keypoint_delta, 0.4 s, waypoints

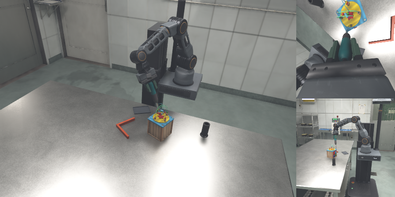R 49 597 1035, 42 89 -17, -84 31 -45, 30. Base. Camera 872, 3 54 84, 100 -5 0

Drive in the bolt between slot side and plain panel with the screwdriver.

R495489500479507487530489515 B500500500
